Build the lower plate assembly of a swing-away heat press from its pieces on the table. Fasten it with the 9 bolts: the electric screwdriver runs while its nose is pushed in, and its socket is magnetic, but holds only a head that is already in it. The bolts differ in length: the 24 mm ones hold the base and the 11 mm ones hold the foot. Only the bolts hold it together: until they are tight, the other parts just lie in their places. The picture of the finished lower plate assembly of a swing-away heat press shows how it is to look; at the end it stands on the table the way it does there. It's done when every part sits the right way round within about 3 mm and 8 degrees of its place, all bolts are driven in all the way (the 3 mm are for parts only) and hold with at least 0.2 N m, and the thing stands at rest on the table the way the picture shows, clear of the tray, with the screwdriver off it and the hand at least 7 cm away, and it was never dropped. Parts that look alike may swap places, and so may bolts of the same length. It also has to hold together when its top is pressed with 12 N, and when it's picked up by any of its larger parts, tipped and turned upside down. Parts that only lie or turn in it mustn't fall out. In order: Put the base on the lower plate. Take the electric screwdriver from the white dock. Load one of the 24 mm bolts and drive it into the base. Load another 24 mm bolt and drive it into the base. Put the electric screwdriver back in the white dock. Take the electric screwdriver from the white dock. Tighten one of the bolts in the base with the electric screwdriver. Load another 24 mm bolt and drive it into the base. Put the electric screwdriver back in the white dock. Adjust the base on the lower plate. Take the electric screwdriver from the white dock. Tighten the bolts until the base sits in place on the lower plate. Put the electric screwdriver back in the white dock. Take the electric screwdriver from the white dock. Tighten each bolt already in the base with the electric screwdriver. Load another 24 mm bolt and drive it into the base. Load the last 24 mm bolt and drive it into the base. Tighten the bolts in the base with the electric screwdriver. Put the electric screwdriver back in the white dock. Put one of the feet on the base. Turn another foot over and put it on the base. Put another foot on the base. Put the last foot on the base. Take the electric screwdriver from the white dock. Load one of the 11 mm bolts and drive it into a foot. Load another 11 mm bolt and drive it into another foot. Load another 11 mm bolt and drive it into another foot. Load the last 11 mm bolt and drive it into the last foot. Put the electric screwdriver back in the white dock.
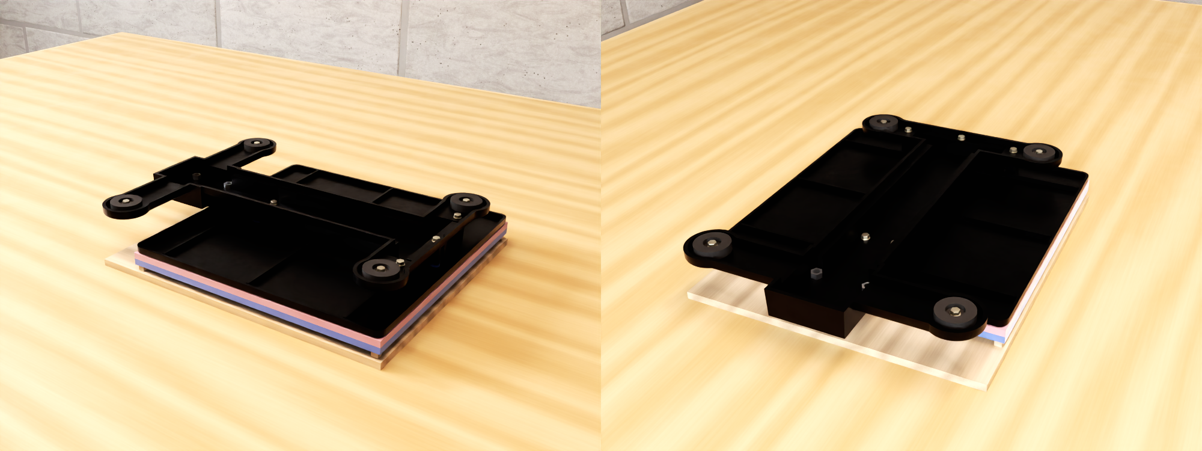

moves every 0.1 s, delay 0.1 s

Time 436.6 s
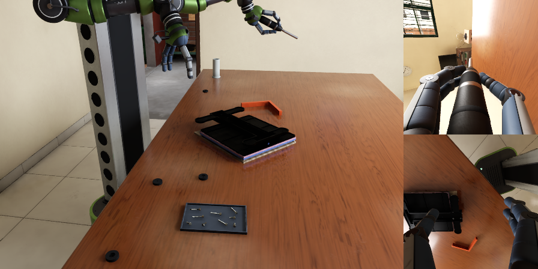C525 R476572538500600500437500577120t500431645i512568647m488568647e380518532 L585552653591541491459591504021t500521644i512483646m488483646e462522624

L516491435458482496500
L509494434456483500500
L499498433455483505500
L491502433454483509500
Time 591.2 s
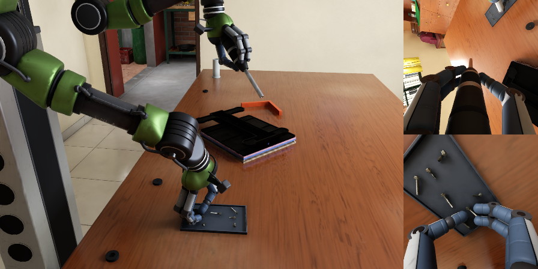C525 R494626409495600495436493424009t500486629i512513630m488512630e413522391 L522551474546567441457575551020t500520644i512484646m488483645e421523503

Rt500499501
hold
hold
hold
R499500500
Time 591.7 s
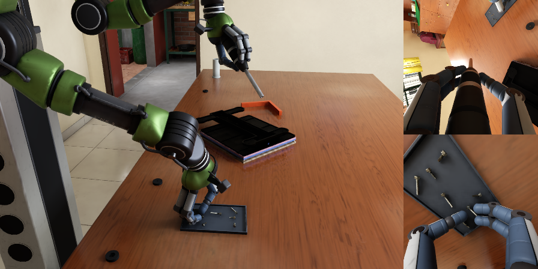C525 R493626409495600495436493424010t500486629i512513630m488513630e413522391 L522551474546567441457575551020t500520644i512484646m488483645e421523503

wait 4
Rt500501500i500498500m500499500
Ri500499500
R499501500t500504498i500497499m500497499
Rt500505497i500497498m500496498
Rt500505497i500496498
Rm500497499
Rt500502500
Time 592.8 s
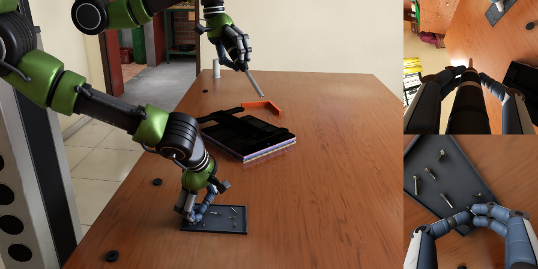C525 R493627409495600495436493424000t500492626i512509629m488509629e413522391 L522551474546567441457575551020t500520644i512484646m488483645e421523503

Rt500502500i500498500m500498500
hold
Rt500502500i500498500m500498500
hold
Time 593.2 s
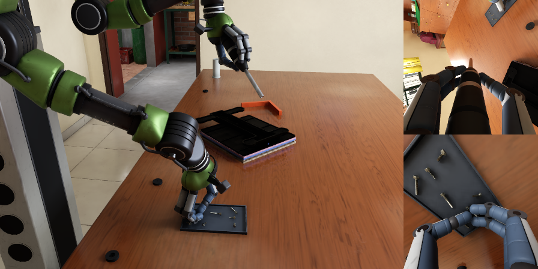C525 R493627409495600495436493424000t500494626i512507629m488507629e413522391 L522551474546567441457575551020t500520644i512484646m488483645e421523503

R499500500
R499501500t500502500i500498500m500498500
hold
R499501500
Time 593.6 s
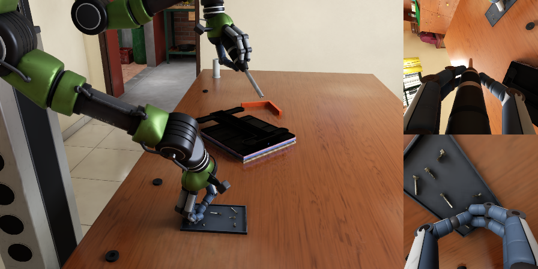C525 R493627409495600495436493424000t500495627i512506629m488506628e413522391 L522551474546567441457575551020t500520644i512484646m488483645e421523503

Rt500502499i500498499m500498500
hold
R500499500
R499497500i500498500
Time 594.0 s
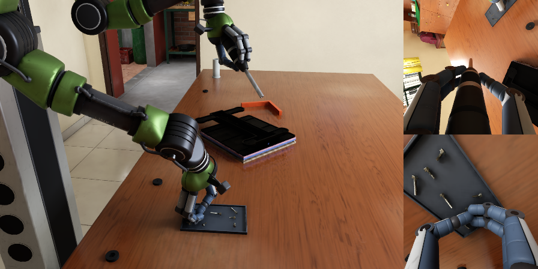C525 R493627409495600495436493424000t500496627i512505629m488505629e413522391 L522551474546567441457574551020t500520644i512484646m488483645e421523503

R499495500t500500501i500500501m500500501
R499493500
R499490500i500499500m500499500
R499488499t500502499m500498499
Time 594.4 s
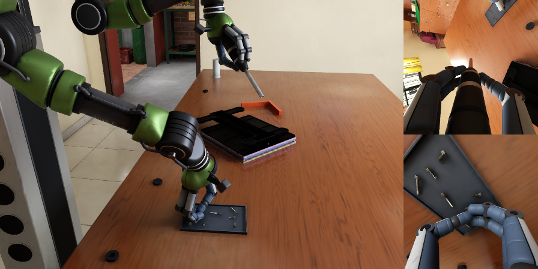C525 R493625409495600495436493424000t500495628i512504630m488505630e412522391 L522551474546567441457575551020t500520644i512484646m488483645e421523503

R499486499i500498499m500497499
R499486500t500503499i500498499
R499489500t500501500
Rm500499499
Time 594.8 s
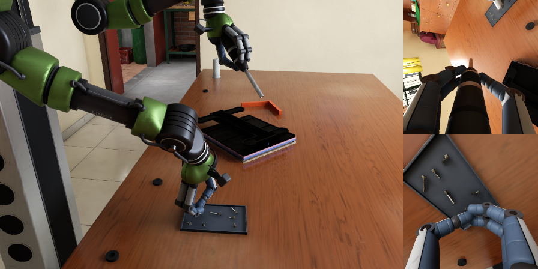C525 R493621409495600495436493424000t500496627i512504630m488504630e410522391 L522551474546567441457575551020t500520644i512484646m488483645e421523503

Rt500501500m500498499
hold
hold
hold
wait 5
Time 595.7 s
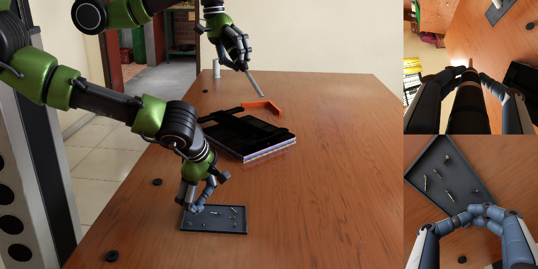C525 R493621409495600495436493424000t500496628i512504630m488505630e410522391 L522551474546567441457575551020t500520644i512484646m488483645e421523503

hold
hold
hold
hold
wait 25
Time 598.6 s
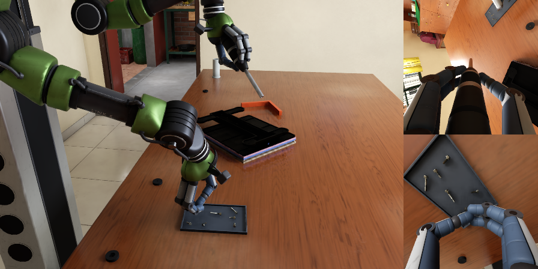C525 R493621409495600495436493424000t500496628i512504630m488505630e410522391 L522551474546567441457575551020t500520644i512484646m488483645e421523503

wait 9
R499498500
R499495500
R501491502500497499500
R503488503500494497500
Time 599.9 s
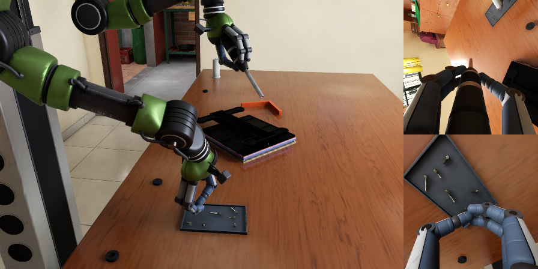C525 R493620409495600495436493424000t500496628i512504630m488505630e409522391 L522551474546567441457575551020t500520644i512484646m488483645e421523503

R507484506500489495500
R510481509500483494500
R516479512501476491500
R520480516501470488500
